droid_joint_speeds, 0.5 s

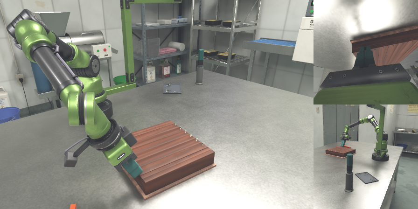R joints 53 55 50 82 -35 75 -111, 468 -90 62, 1 46 -89, -99 13 5, 6. Camera 847 -312 432, -72 56 -41, 62 78 -2

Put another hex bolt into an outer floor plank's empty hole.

[0.00, 0.00, 0.00, 0.00, 0.00, 0.00, 0.00, 0.78]
